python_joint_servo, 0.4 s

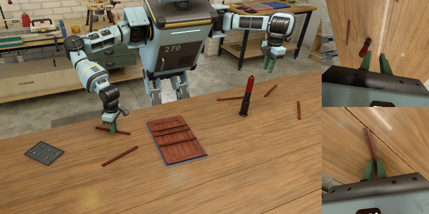R joints 90 82 -91 107 -102 66 -27, 391 -475 773, 0 0 -100, 81 -58 0, 11. L joints 123 45 -80 92 -84 104 -45, 534 260 1052, 0 0 -100, 100 -7 0, 25. Torso joints 413. Base. Camera 1407 -617 1604, -77 30 -57, 35 94 1
right.servo_j([1.577, 1.434, -1.590, 1.868, -1.774, 1.148, -0.466])
right.gripper.move(0.011)
left.servo_j([2.147, 0.778, -1.402, 1.613, -1.469, 1.818, -0.785])
left.gripper.move(0.025)
torso.move(0.413)
base.move(0.000, 0.000, 0.000)

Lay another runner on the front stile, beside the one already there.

right.servo_j([1.605, 1.458, -1.556, 1.904, -1.752, 1.205, -0.465])
right.gripper.move(0.000)
